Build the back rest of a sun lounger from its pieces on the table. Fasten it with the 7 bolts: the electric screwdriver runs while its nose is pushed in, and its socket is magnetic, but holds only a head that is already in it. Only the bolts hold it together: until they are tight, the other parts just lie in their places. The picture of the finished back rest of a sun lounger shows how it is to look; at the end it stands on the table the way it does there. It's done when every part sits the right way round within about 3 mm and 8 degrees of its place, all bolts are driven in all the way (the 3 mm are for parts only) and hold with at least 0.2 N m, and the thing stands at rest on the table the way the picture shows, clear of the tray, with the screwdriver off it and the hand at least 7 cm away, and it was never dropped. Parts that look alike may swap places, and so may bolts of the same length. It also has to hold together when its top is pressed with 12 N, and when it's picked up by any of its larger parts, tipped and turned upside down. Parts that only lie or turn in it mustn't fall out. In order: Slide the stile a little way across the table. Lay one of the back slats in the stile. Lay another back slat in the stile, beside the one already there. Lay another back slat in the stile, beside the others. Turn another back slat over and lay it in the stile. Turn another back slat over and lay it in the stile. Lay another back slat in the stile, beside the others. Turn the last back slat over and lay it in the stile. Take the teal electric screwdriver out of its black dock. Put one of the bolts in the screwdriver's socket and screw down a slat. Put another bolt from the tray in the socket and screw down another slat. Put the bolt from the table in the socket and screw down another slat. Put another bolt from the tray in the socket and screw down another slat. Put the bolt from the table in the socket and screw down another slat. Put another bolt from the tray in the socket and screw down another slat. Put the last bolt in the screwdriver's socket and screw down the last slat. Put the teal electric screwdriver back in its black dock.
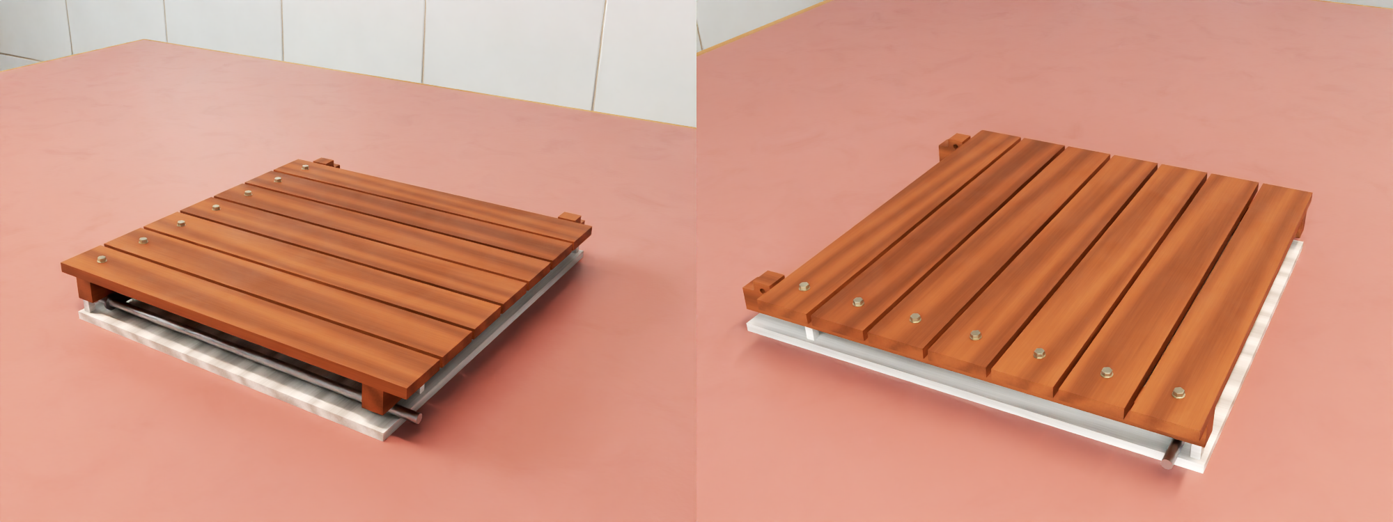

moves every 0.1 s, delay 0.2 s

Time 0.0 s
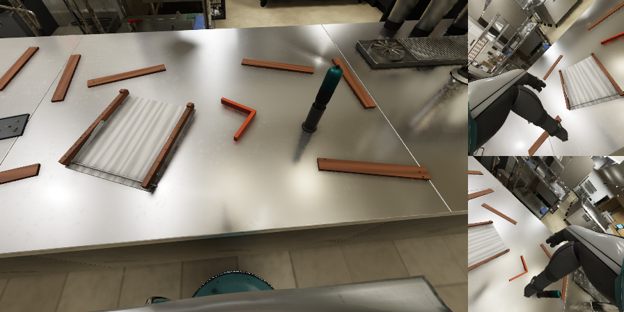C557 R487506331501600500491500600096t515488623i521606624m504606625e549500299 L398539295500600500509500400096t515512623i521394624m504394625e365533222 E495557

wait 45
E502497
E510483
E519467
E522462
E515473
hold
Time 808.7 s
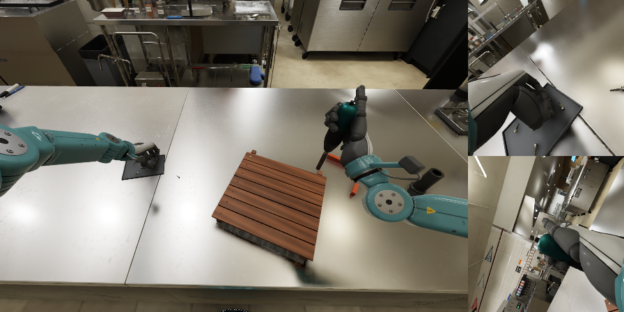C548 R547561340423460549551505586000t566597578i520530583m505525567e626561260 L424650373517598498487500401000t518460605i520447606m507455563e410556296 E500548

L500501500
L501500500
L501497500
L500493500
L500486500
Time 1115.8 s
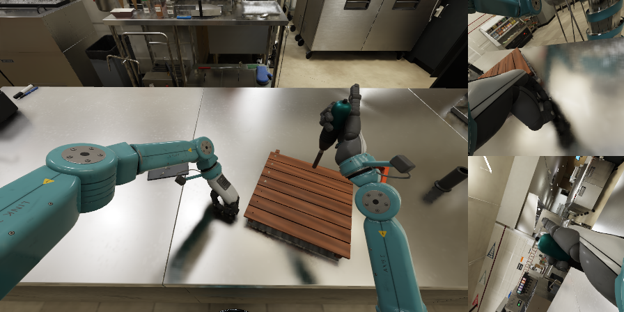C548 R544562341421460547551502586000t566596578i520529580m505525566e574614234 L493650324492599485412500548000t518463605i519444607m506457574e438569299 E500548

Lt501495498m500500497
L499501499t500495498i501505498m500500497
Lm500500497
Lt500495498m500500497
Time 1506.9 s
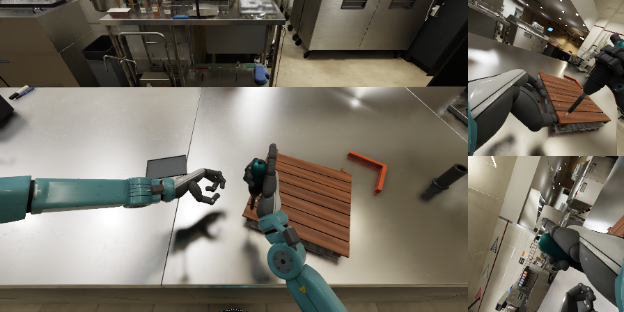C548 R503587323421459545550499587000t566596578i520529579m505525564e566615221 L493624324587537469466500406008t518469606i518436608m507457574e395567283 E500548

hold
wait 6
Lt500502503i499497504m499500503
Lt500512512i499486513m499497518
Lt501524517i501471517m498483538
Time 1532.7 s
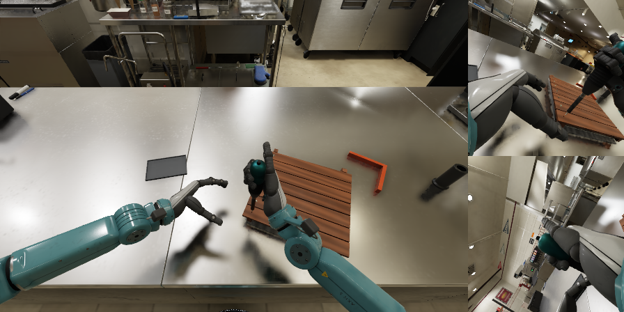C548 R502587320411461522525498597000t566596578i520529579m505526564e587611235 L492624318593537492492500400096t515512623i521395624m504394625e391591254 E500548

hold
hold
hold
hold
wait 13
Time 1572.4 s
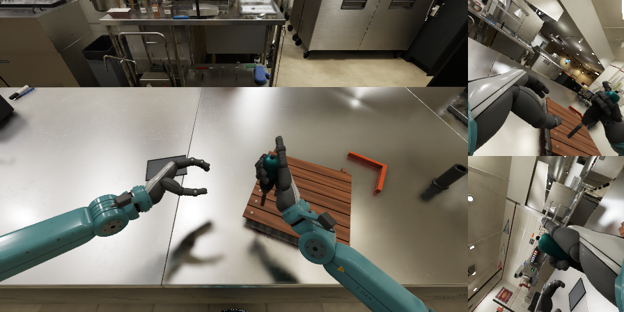C548 R508584321410461522524498597000t567596578i520530578m505525564e594608236 L481606324599516501500507400056t515489624i521418625m505418626e383583253 E500548

R549494513500510500500 L469482512506494515500
R549495513500510500500 L469482514507494516500
R548496512500510499500 L468482514507493516500
R547497512500509499500 L468482513506493516500e489483495
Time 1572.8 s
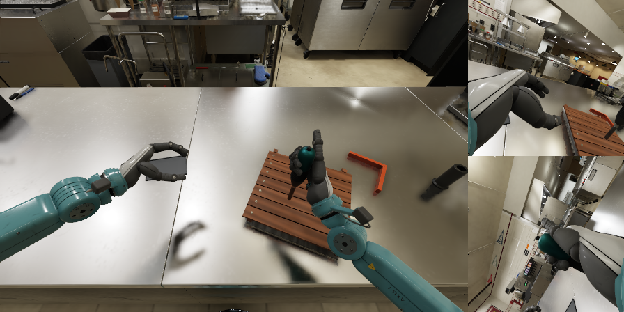C548 R531582327415461535539498592000t567596578i520530578m505525564e602603232 L465598331590541514507519402056t515489624i521418625m505418626e378578247 E500548

R547496513500509500500 L468482513506493516500
R547496514500509500500 L470483513506493516500
R547496513500510500500 L472483513506493516500
R547496512499510500500 L472483514507494516500
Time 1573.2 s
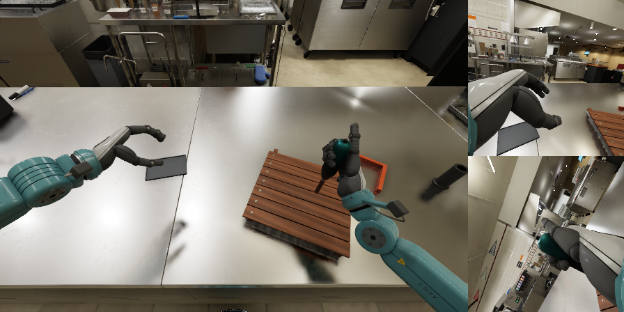C548 R552580333420461546550497586000t567596578i520529578m505525564e610598229 L451591337576559527511530405056t515489624i521418625m505418626e373571244 E500548

R547495512499510500500 L470483515507494516500
R548496513500510499500e511487499 L469484514507493517500
R548497513500510499500 L470484513506493516500
R546496512500509500500 L472485513506493516500
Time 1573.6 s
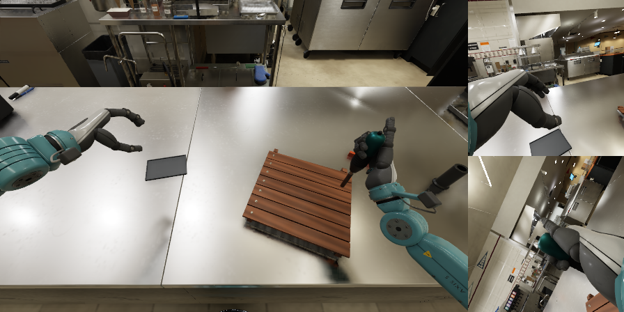C548 R572579339427461556562498579000t567596578i520529578m505525564e615593227 L438584344557572540511542410056t515489624i521418625m505418626e370564244 E500548

R544496512500509500500 L473487513506493516500
R544495512500510500500 L472485513506493516500
R546496512499510500500 L471484513507493516500
R548497512499510500500 L470484513507493516500
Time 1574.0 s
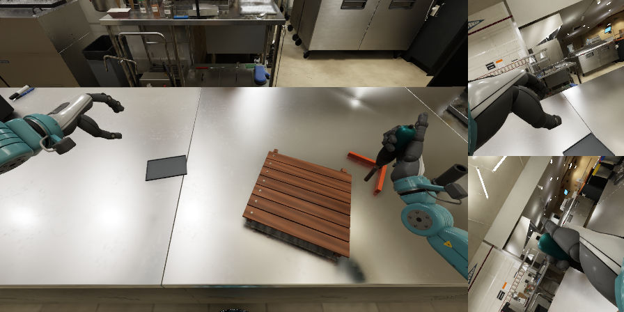C548 R592578344435461565572497570000t567596578i520529578m505525564e619589228 L425579350535578551509552415056t515489624i521418625m505418626e369560244 E500548

R549497513500510499500 L472485513506494516500
R549497513500510499500 L475487512505495514500
R548497513499510500500 L480490509504496511500
R546496513499510500500 L485493506503496507500
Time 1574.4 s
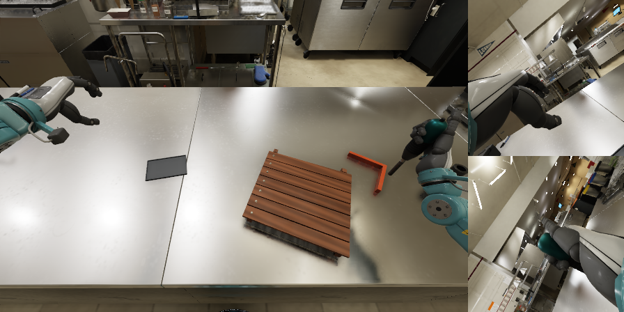C548 R610577349444461573580497560000t567596578i520529578m505525564e621586231 L413573355513579560504560420056t515489624i521418625m505418626e369558245 E500548

R543495514499509500500 L491495504502498504500
R539496513499508500500 L497498502501499502500
R533496511499507500500
R523497507499505500500 L500500500
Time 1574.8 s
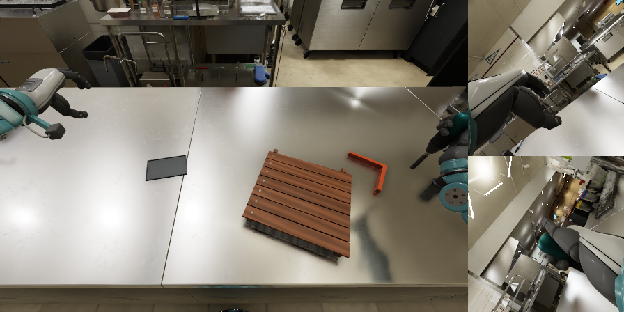C548 R630575355454461580587497549000t567596578i520529578m505525564e622584237 L406569359501577564500564423056t515489624i521418625m505418626e369558246 E500548

R513498504499503500500
R506499502
hold
hold
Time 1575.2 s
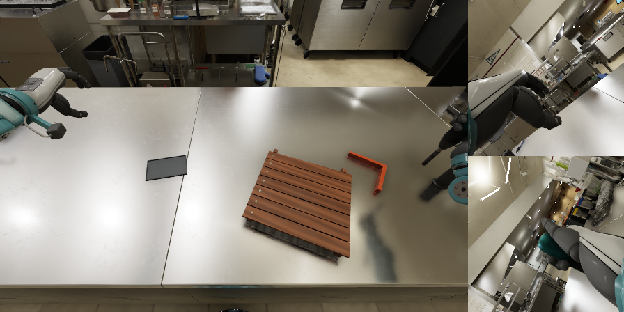C548 R641574359460461583590498543000t567596578i520530578m505525564e623582242 L406569359500577564500564423056t515489624i521418625m505418626e369558247 E500548

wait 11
B500499500
B500491500
B500477500
B500463501
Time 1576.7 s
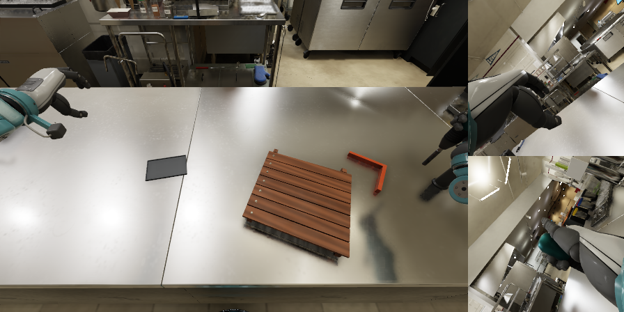C548 R642574359460461583590498543000t567596578i520530578m505525564e623582242 L406569359500577564500564423056t515489624i521418625m505418626e369558247 E500548

B500452501
B500447501
B500448500
B500456500
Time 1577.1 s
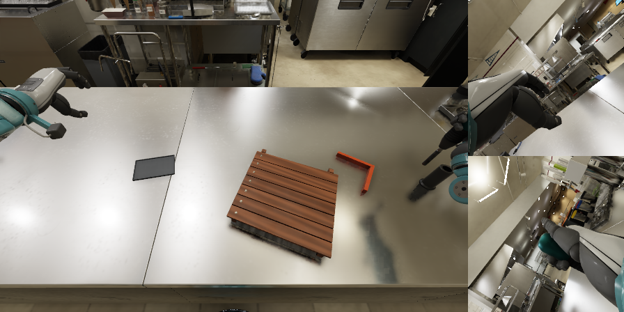C548 R642574359460461583591498542000t567596578i520530578m505525564e622582242 L406569359501577564500564423056t515489624i521418625m505418626e369558247 E500548

B500468501
R497498500 B500483501
hold
hold
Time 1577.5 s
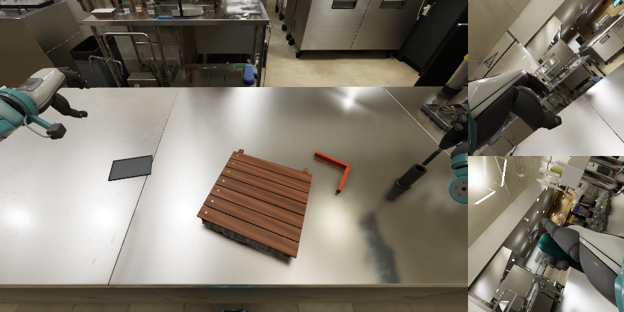C548 R641575359460461583590498543000t567596578i520530578m505525564e622582242 L406569359500577564500564423056t515489624i521418625m505418626e368558247 E500548

hold
hold
hold
hold
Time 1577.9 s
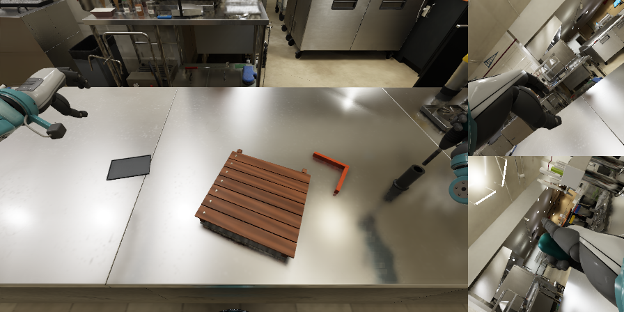C548 R642574359460461583590498543000t567596578i520530578m505525564e623582242 L406569359501577564500564423056t515489624i521418625m505418626e370558247 E500548

hold
hold
hold
hold
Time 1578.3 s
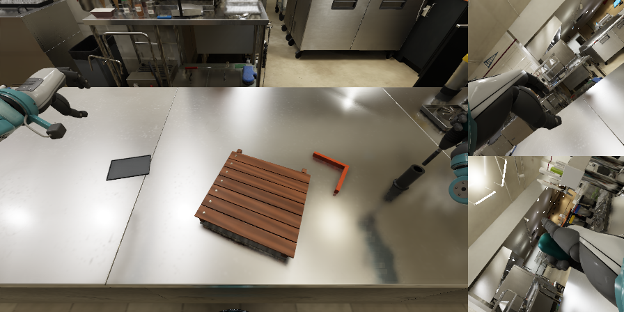C548 R641574359460461583590498543000t567596578i520530578m505525564e622582242 L406569359500577564500564423056t515489624i521418625m505418626e369558247 E500548

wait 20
R500500500
R501503501
R501507502
R502513502
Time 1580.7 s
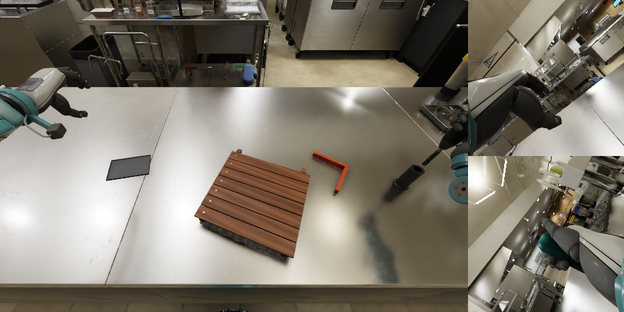C548 R642575359460461583590498543000t567596578i520529578m505525564e622582242 L406569359500577564500564423056t515489624i521418625m505418626e369558247 E500548

R503520501
R502525501
R501526501
R500526500
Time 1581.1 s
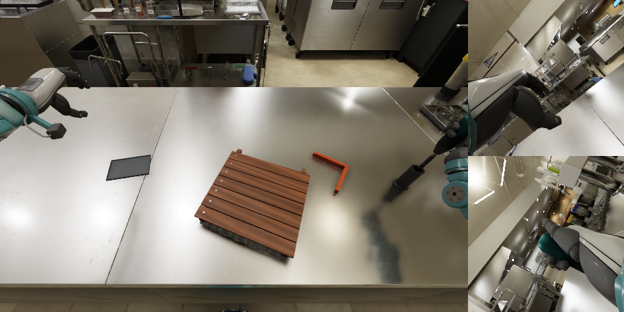C548 R642580359460461583590498543000t567596578i520529578m505525564e621583244 L406569359500577564500564423056t515489624i521418625m505418626e369558247 E500548

R500525500
R500522500
R500519501
R500515501
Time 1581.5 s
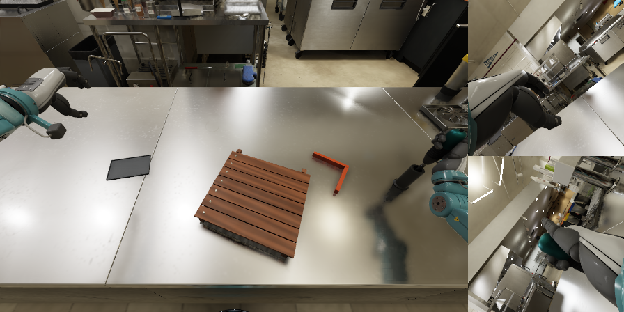C548 R643593359460461583590498543000t567596578i520529578m505525564e618586249 L406569359500577564500564423056t515489624i521418625m505418626e369558247 E500548

R500511500
R500506500
R500504500
hold
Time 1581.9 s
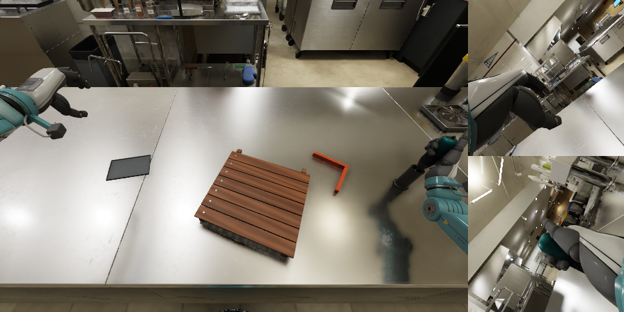C548 R643599359460461583590498543000t567596578i520529578m505525564e615588253 L406569359500577564500564423056t515489624i521418625m505418626e369558247 E500548

hold
hold
hold
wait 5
R499501501
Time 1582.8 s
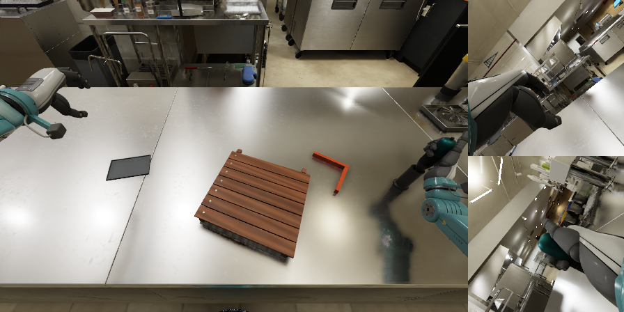C548 R643600359460461583590498543000t567596578i520529578m505525564e614588253 L406569359500577564500564423056t515489624i521418625m505418626e369558247 E500548

R499503501
R499504500
R500504500
R500504500
R500505500
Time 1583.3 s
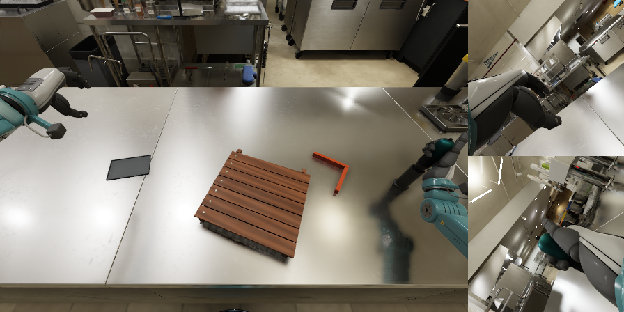C548 R643601359460461583590498543000t567596578i520529578m505525564e613588254 L406569359500577564500564423056t515489624i521418625m505418626e369558247 E500548

R500505500
R500504500
R500499500
hold
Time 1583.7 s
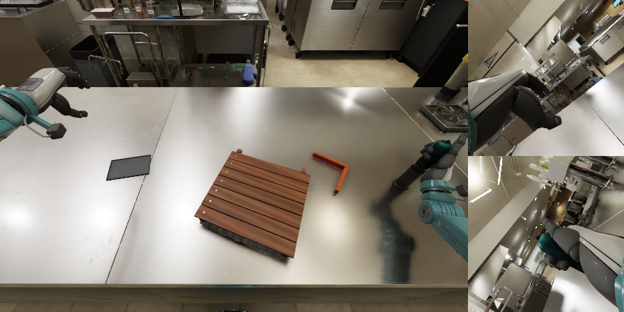C548 R643602360460461583590498543000t567596578i520530578m505525564e612589256 L406569359500577564500564423056t515489624i521418625m505418626e369558247 E500548

hold
hold
hold
hold
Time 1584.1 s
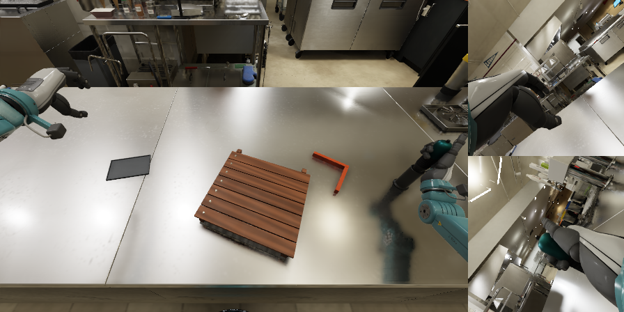C548 R642602360460462583590498543000t567596578i520530578m505525564e613589255 L406569359500577564500564423056t515489624i521418625m505418626e369558247 E500548

hold
R501500500500500500500t498500501m500502492
Ri501505502m500505507
Ri501524519m500521531
Ri502545525m500548544
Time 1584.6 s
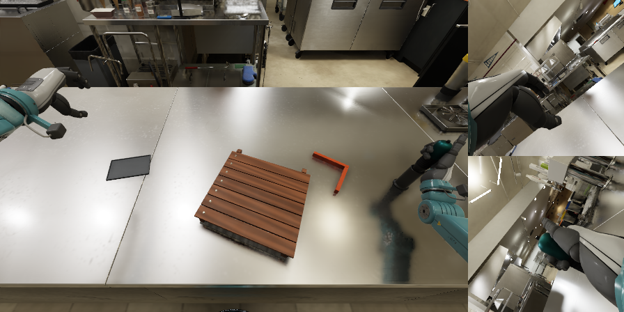C548 R642602360460461583590498543000t566596578i520529578m505525564e612589255 L406569359500577564500564423056t515489624i521418625m505418626e369558247 E500548

Rt499499502i502545518m499556535
Ri502535507m500539516
Ri501513501m500516503
Ri500501500m500504500
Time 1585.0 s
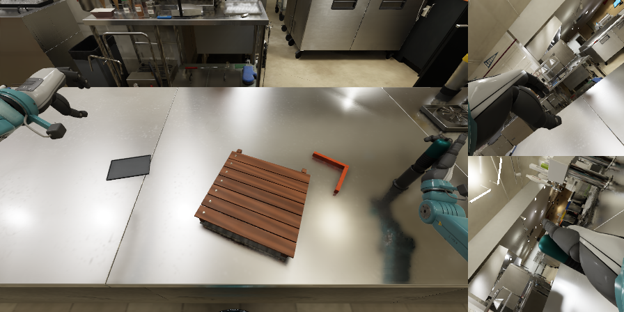C548 R643602360460461583591498542000t564596579i523575605m505575610e613589255 L406569359500577564500564423056t515489624i521418625m505418626e369558247 E500548

Rm500501500
hold
hold
hold
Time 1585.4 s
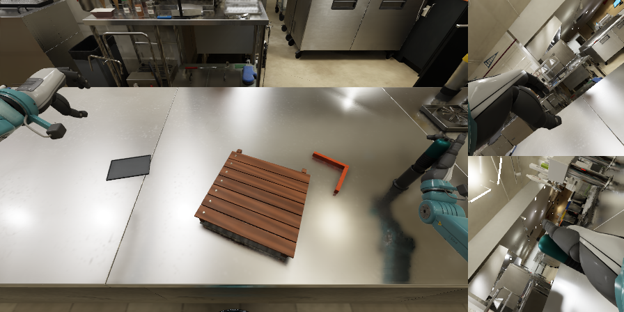C548 R643602360460461583590498543000t564595580i523581605m505584611e613589255 L406569359500577564500564423056t515489624i521418625m505418626e369558247 E500548

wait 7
R500500499
R502499496
R506498488
R509496480
R512494473
R514492469
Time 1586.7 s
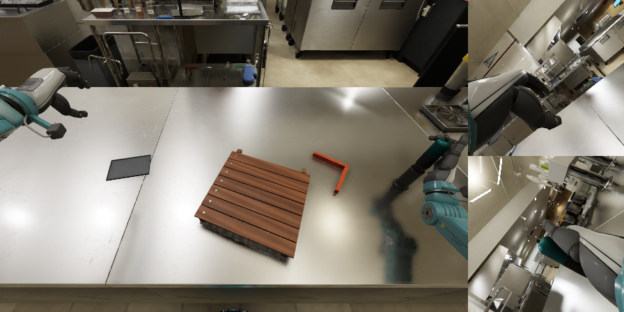C548 R644602357460461583590498543000t564595580i523581605m505584611e614588253 L406569359501577564500564423056t515489624i521418625m505418626e369558247 E500548

R514492469
R514493471
R513494472
R512494474
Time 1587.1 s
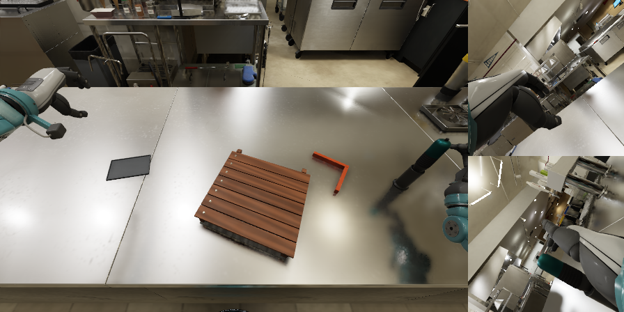C548 R649599345460462583591498542000t564595580i523581605m505584611e621585241 L406569359501577564500564423056t515489624i521418625m505418626e369558247 E500548

R510495479
R507496485
R504498492
hold
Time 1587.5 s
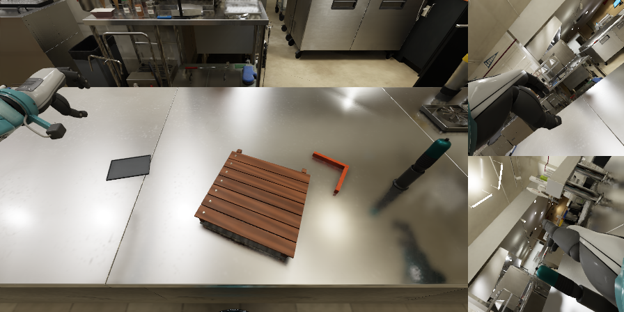C548 R655597334460461583590498543000t564595580i523581605m505584611e625579232 L406569359501577564500564423056t515489624i521418625m505418626e369558247 E500548

hold
hold
hold
hold
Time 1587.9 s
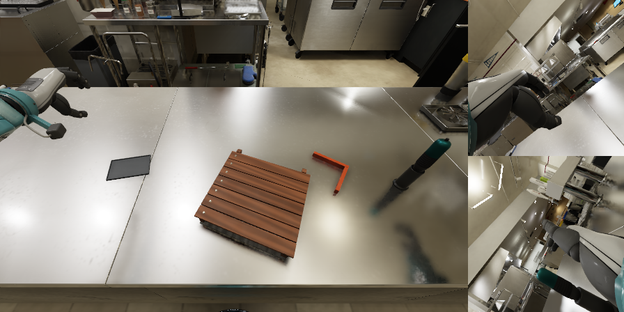C548 R656596332460461583590498543000t564595580i523581605m505584611e626578231 L406569359500577564500564423056t515489624i521418625m505418626e369558247 E500548

hold
hold
hold
hold
